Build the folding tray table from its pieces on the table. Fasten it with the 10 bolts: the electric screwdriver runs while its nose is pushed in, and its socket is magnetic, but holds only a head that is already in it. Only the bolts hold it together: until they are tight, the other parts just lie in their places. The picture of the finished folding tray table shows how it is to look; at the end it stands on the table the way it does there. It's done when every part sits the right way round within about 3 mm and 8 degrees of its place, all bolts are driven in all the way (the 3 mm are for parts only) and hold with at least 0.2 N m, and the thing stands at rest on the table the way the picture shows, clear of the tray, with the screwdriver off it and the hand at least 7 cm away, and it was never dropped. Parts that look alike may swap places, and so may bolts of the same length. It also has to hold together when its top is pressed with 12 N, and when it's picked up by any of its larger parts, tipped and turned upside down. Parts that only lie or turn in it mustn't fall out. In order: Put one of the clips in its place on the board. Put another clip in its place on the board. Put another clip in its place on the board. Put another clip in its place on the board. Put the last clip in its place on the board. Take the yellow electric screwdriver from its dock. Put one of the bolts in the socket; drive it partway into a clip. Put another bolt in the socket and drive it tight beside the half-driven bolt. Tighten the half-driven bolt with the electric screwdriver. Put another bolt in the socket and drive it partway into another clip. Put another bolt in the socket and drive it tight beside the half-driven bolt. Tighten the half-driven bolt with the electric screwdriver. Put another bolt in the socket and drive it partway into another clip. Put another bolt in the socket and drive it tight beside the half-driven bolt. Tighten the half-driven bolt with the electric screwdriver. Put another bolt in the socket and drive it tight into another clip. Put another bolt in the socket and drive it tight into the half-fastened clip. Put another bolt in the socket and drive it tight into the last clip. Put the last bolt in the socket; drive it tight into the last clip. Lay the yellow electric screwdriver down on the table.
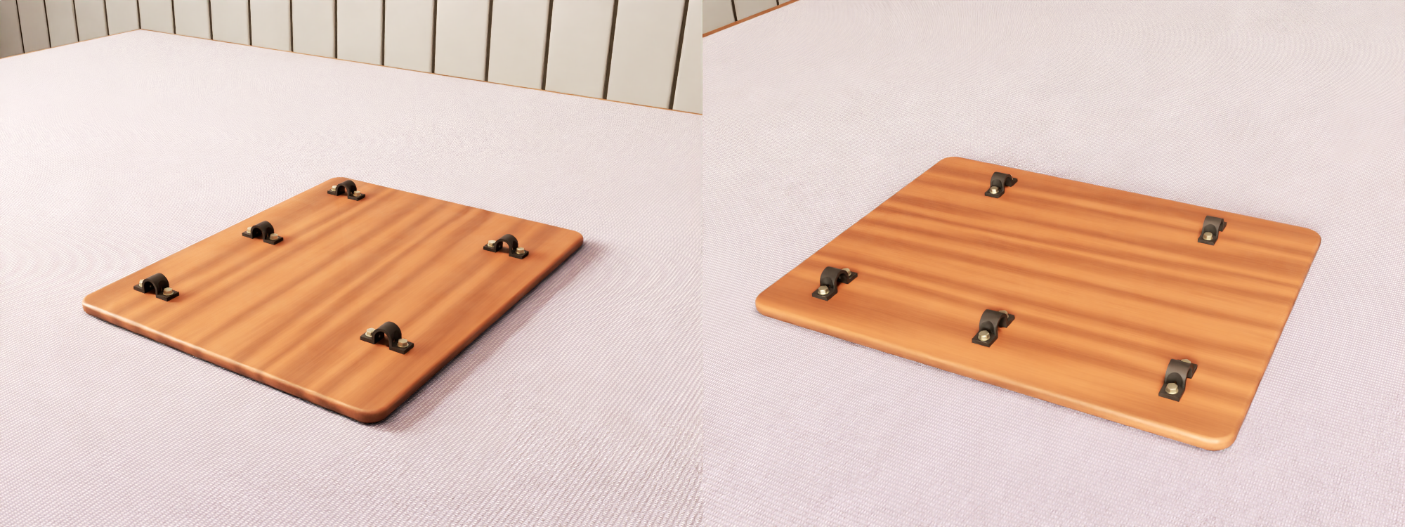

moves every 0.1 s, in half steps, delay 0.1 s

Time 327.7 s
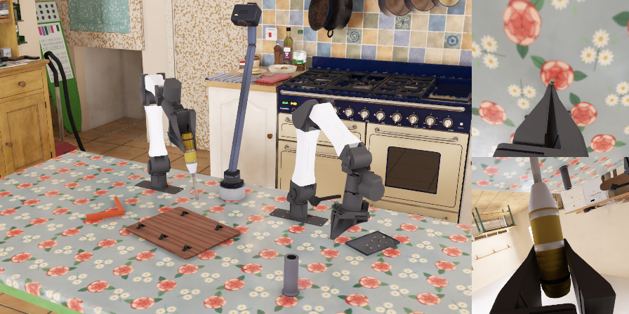C518 R464630685542527414591489541037 L566694641487599491479506598001

L371500474495530528500
R503414498 L368502490498530529500
L366506507503532530500
L369510524508530530500
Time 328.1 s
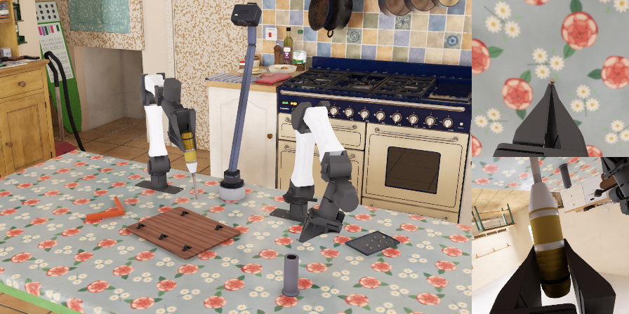C518 R464629685542527413591489541037 L538694637465593494502507600001

L371510532510530529500
L375508539509530527500
L378502541509530527500
L381496549511530528500
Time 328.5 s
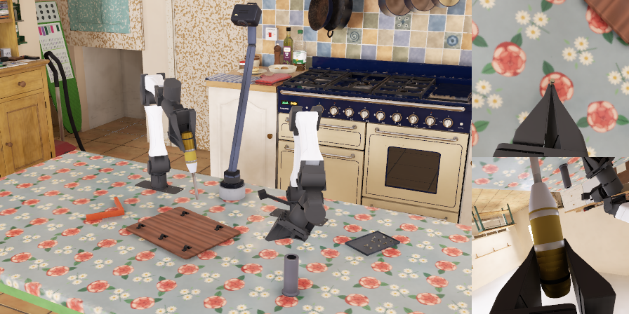C518 R464629685542527413591489541037 L516695642450586506520505598001

L384490554513530527500
L388486561514532524500
L390482566514532524500
L397480570514530524500
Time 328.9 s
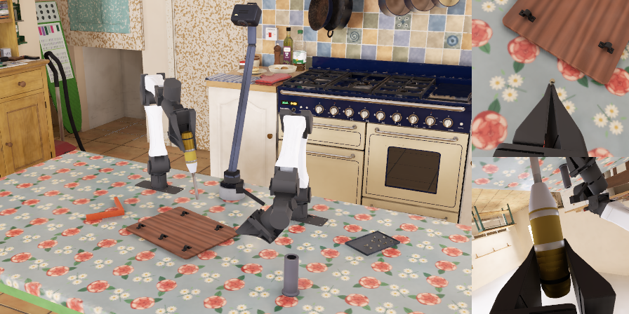C518 R464629685542526413591489541037 L494693653439575524540503592001

L404480577516530523500
L416480579517530522500
L430482579517526518500
L447482564512520514500
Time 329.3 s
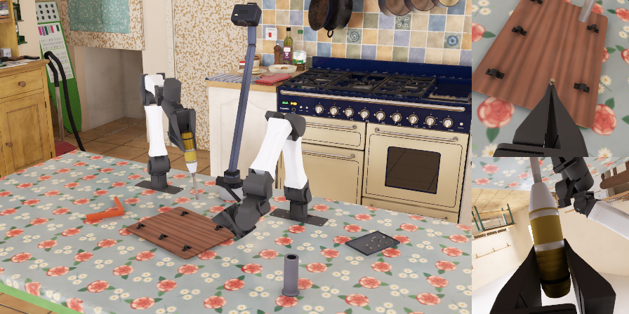C518 R464629685542526413591489541037 L476689669436562545558501581001

L464480546508512509500
L479484528
L487488519502502503500
L492488514
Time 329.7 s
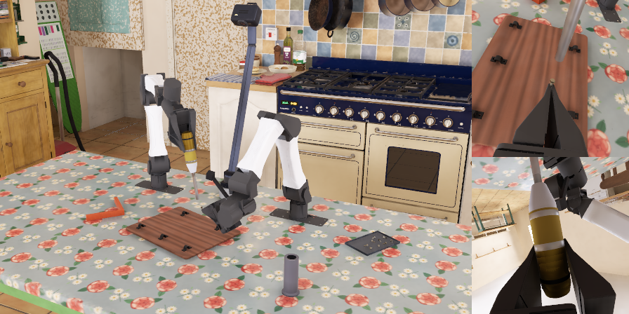C518 R464629685542526413591489541037 L469686678437556555566500576001

L493488511
L493488508
hold
hold
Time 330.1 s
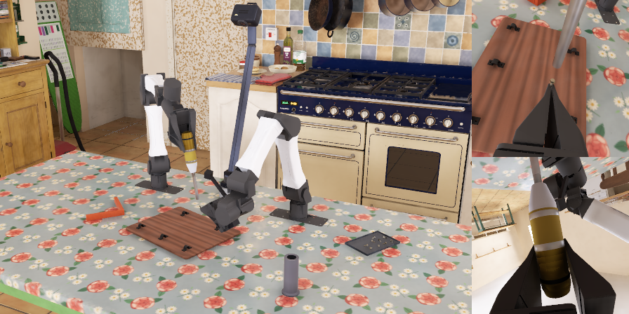C518 R464629685542526413591489541037 L468686680438556555566499575001

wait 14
R503414498470500487500
R502416499
R502420499
R504426500469500485500
R503428498
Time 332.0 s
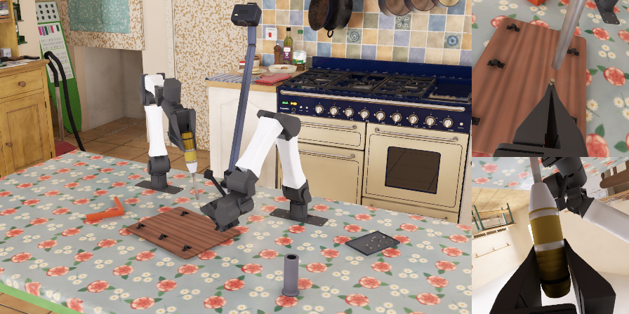C518 R464629685543526413591489541037 L468686680438556555566499575001

R503426498469500485500
hold
R503416498
hold
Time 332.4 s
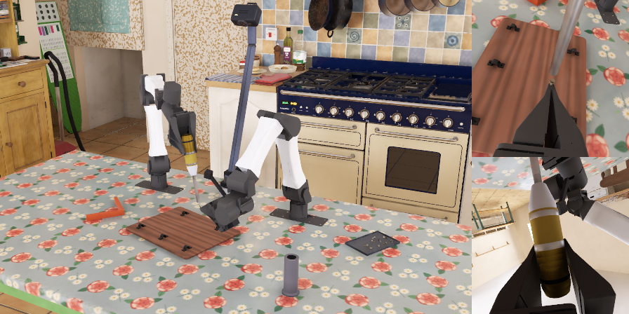C518 R464631685543524413590489541037 L468686680438556555566499575001

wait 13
L497492502
L497500502503498501500
L497506502505498497500
L499510498507498496500
hold
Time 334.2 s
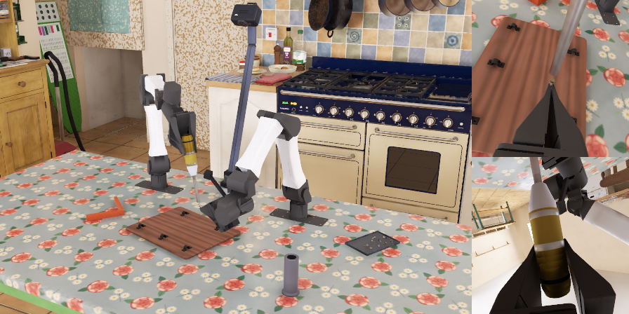C518 R464631685543524413590489541037 L468686680438556555565498576001

L494498501506498503500
L492484502507498508500
L494482501508498509500
L495484503507500508500
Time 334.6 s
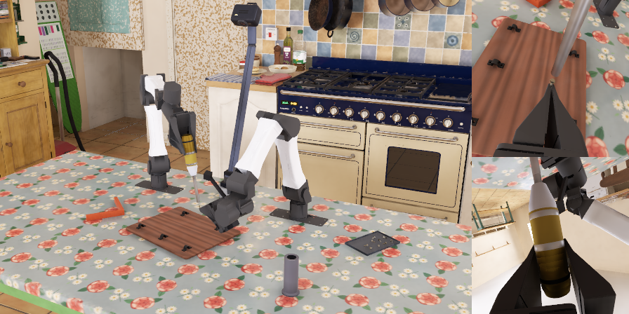C518 R464631685543524413590489541037 L467685680437553556565497576001

L496486505506500506500
L497488502506500506500
L496488500506500506500
L496488500
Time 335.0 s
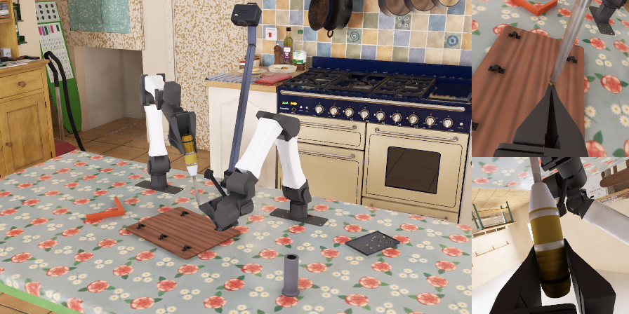C518 R464632685543524413590489541037 L467683680435549558565497576001

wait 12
L497496499
L498500501
L499506503501502502500
L501510502
L499508503501502502500
L499500503
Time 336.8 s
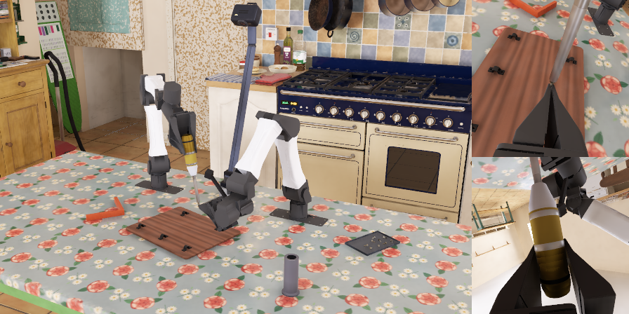C518 R464631685543524413590489541037 L467684680435549558565497576001

L498496501
L498494501503500505500
L498492501
L497490504504502507500
L498492501503500505500
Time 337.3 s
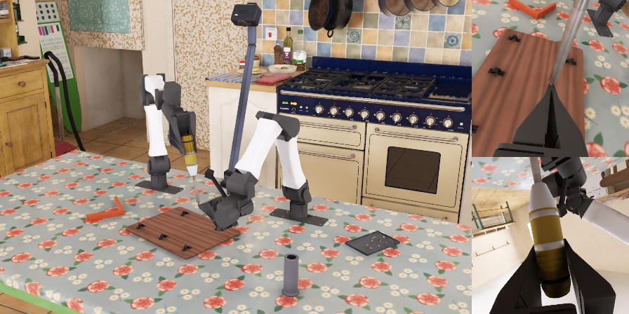C518 R464631685543524413590489541037 L466683680434548558565498576001

hold
hold
hold
hold
L498492501
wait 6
R504416500
R502444499481500490500 L496478500505500509500
R502486499496498497500 L491460500505500518500
R502528503509498504500 L488438502510500526500
R502568512523498508500 L487416501512500534500
R499586514529498511500 L485408502514500538500
